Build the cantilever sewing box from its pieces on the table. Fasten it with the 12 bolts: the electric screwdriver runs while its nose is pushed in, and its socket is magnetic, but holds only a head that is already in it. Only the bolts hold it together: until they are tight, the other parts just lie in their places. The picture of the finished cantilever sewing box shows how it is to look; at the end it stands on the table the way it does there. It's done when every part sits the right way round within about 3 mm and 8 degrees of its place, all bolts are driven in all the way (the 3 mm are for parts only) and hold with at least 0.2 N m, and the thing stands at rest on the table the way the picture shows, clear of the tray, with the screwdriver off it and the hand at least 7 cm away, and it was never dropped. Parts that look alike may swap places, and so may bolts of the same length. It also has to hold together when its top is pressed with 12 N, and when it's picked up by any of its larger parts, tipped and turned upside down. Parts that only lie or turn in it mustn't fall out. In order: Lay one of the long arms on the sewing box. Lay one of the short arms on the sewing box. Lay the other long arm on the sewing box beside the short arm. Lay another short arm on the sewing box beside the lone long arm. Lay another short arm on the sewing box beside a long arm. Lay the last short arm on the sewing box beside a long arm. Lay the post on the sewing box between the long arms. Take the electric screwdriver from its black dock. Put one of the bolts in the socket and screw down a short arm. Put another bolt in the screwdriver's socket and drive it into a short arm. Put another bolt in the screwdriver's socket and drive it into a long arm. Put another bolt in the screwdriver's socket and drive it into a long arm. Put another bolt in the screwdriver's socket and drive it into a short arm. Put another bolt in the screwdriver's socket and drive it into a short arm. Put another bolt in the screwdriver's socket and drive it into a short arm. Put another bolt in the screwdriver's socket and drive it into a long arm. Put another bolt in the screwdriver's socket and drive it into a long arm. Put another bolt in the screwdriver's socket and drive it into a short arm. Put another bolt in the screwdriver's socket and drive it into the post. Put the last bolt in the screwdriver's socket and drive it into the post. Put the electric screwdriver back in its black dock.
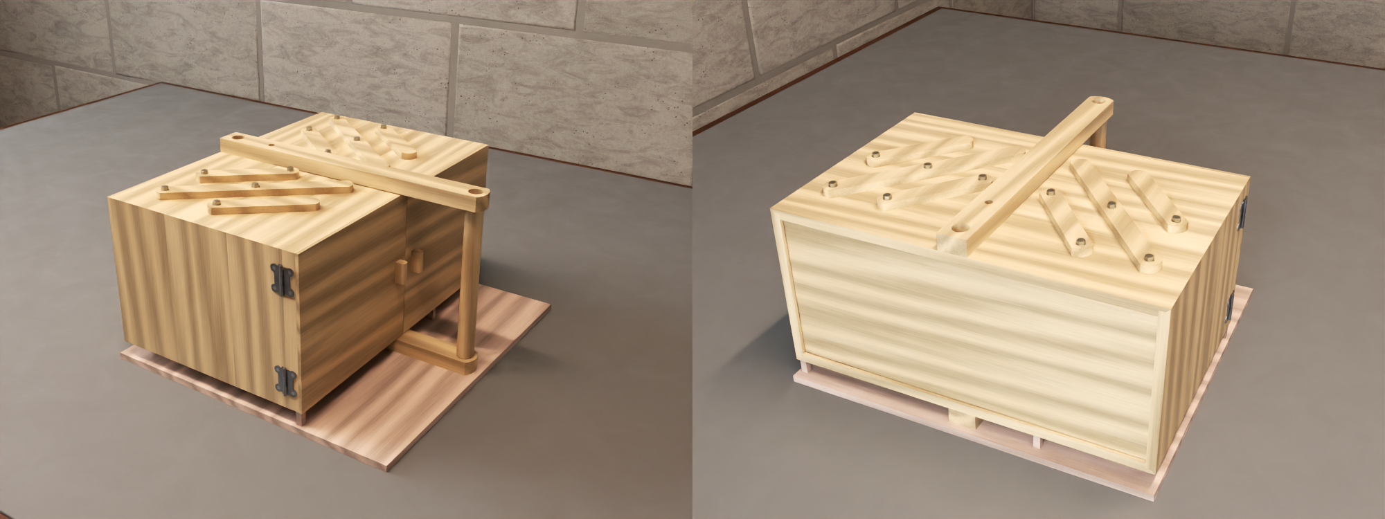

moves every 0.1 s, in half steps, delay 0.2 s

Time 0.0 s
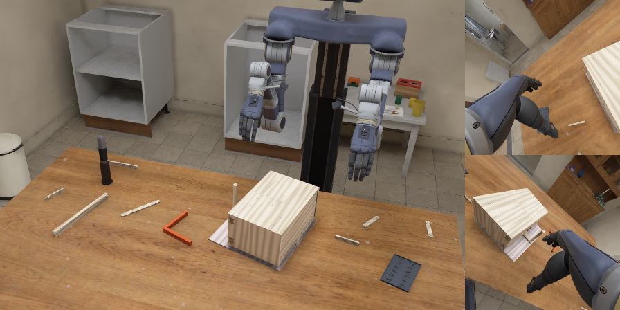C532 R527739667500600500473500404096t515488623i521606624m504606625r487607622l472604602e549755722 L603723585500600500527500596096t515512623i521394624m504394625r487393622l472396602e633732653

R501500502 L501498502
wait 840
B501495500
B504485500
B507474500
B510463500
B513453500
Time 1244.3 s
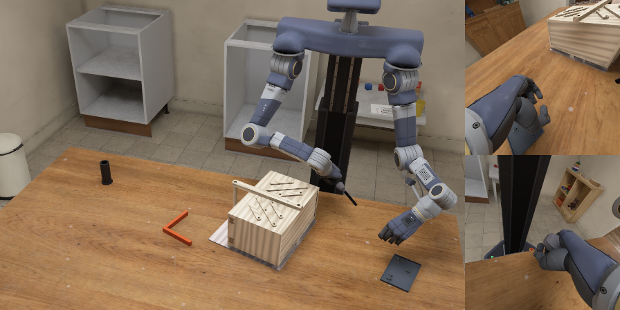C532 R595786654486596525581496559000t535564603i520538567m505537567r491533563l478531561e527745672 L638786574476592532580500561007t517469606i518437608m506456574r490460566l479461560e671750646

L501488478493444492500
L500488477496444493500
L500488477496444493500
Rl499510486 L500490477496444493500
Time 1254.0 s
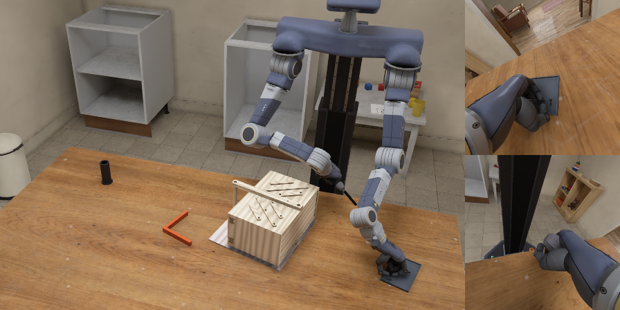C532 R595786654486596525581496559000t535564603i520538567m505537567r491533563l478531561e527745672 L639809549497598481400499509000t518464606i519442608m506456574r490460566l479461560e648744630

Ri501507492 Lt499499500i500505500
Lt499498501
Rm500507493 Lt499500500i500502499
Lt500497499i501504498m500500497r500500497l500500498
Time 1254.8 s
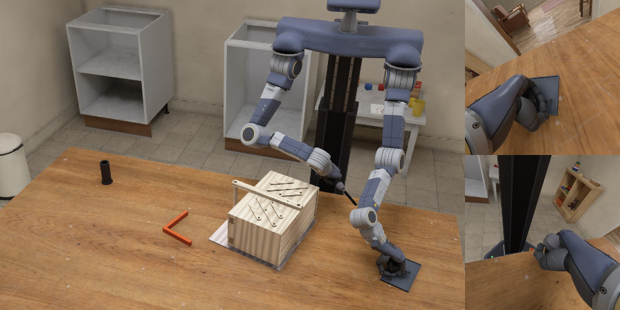C532 R595786654486596525581496559000t535564603i520538567m505537567r491533563l478531561e527745672 L639809549498598481400500509000t518461606i520448608m506456571r490460563l479461557e648744630

Lm500500497r500500497l500500498
Lm500500497r500500497l500499498
Lm500500497r500499498
Ll500499498
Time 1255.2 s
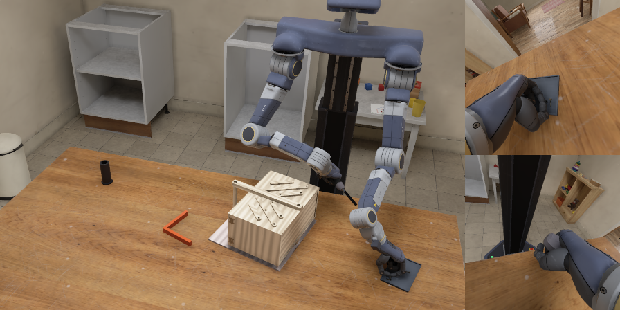C532 R595786654486596525581496559000t535564603i520538567m505537567r491533563l478531561e527745672 L639809549498598481400500509000t518461606i520449608m506456567r490460560l479461555e648744630

Lm500499498r500499499
Lr499499499l500499499
Rr499510491
Lr500499499
hold
Rl499510486
hold
hold
hold
hold
hold
Rr499510490
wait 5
Rm500507492
hold
hold
hold
hold
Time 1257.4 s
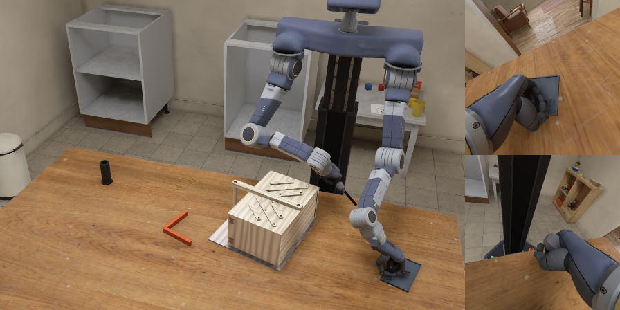C532 R595786654486596525581496559000t535564603i520538567m506537567r491533563l478531561e527745672 L639809549498598481400500509000t518461606i520449608m506455564r490458557l479459552e648744630

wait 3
Rm500507493
Rl500510486
Rr498510490
hold
L501500506
L501494506
L502486503500504500500
L502474503500514500500
Rr499510490 L502466503500524500500
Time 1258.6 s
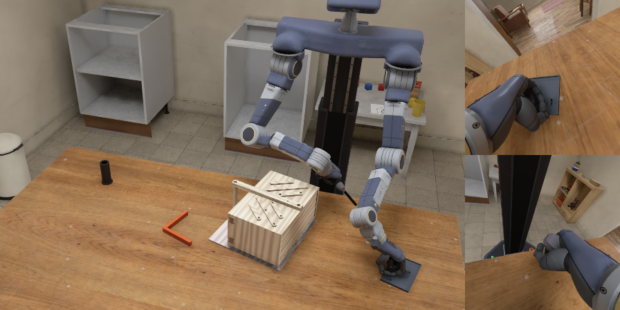C532 R595786653486596525581496559000t535564603i520538567m506537567r490533563l478531561e527745672 L639808549498598481400500510000t518462606i520449608m506455564r490458557l479459552e648744630

L502462503500534500500
L500460504500546500500
L500462507501552502500
L500464507502556503500
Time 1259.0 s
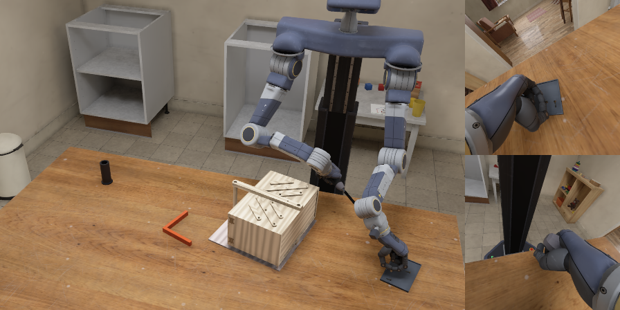C532 R595786654486596525581496559000t535564603i520538567m506537567r491533563l478531561e527745672 L639801549493598482405499531000t518462606i520449608m506455564r490458557l479459552e653748636

L499466505502558503500
L499470505502560503500e525512534
L498474504502560508500
L498476504502560511500
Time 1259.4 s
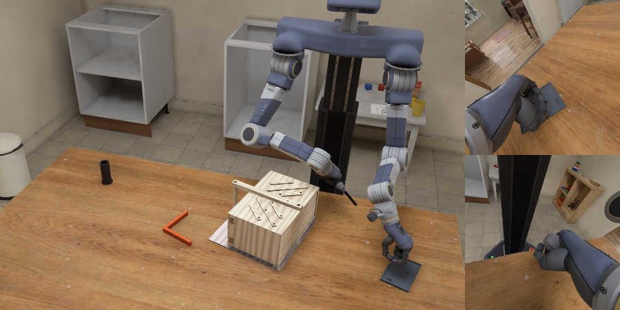C532 R595786654486596525581496559000t535564603i520538567m506537567r491533563l478531561e527745672 L639792551484598490431496573000t518462606i520449608m506455564r490458557l479459552e660753648

L499482505502558511500
Ri501507493 L499486510501558513500
L497490515500560516500
R500494500l499510486 L496496521500558516500t501497498
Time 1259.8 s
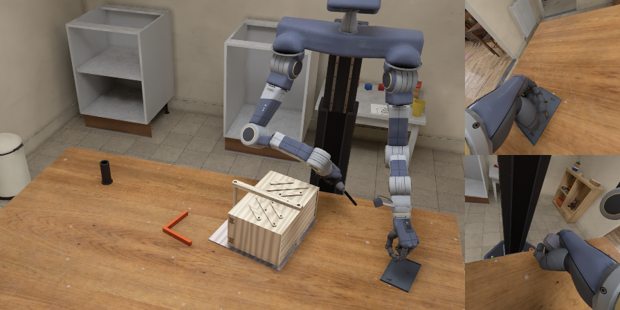C532 R595786654486596525581496559000t535564603i520538567m506537567r491533563l478531561e527745672 L638789552474597500465491593000t518461606i520449608m506455564r490458557l479459552e662753651

R502490499 L496500525498558517500
R506482494 L498502533499558519500
R510478485 L498502540500558521500
R514476476 L498504545499558522500
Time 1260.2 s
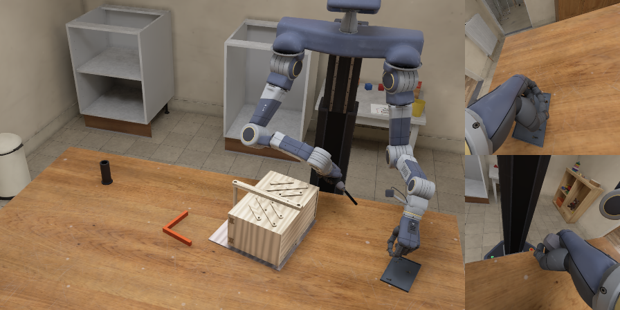C532 R595784653486596525581496559000t535564603i520538567m506537567r491533563l478531561e527745671 L637788558464592515516490598000t518461606i520449608m506455564r490458557l479459552e666753652

R519482466 L499506547500556521500
R523492456 L499506549502554520500
R527504454i501506492 L499506549504554519500
R526518457 L498510548507554517500e526482462
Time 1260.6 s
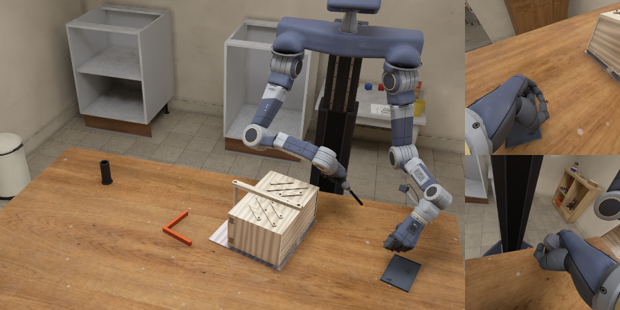C532 R599781646486596526581496559000t535564603i520538567m506537567r491533563l478531561e529742664 L637789567460587530552495585000t519461606i520449608m506455564r490458557l479459552e668752650

R523530459 L496512541508548514500
R519536466 L497512532508540509500
R517534469 L495508524507530508500
R514530473r499510491 L494504517505518504500
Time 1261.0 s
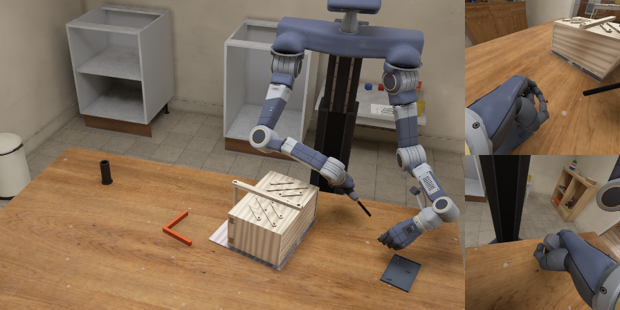C532 R604786636486596526581496559000t535564603i520538567m506537567r491533563l478531561e535738655 L636792577465580548580499560000t519461606i520449608m506455564r490458557l479459552e673749643

R514522476 L495500512503510501500
R511512480 L498498508
R509504483 L497498506
R506500490
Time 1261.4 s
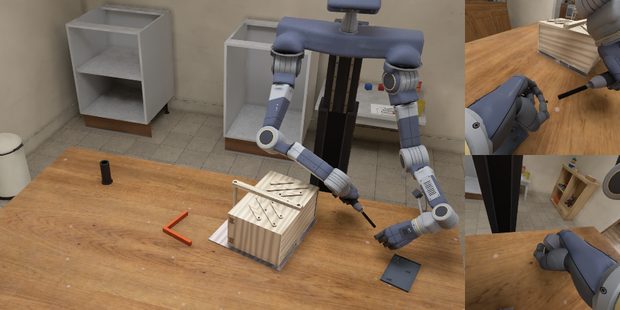C532 R608793630486596526581496559000t535564603i520538567m506537567r491533563l478531561e541736650 L636792580470578555587500549000t519461606i520449608m506455564r490458557l479459552e674747639

R502500496 L498498504
hold
Rl500510486 L498496504
Ri500507492r499510490
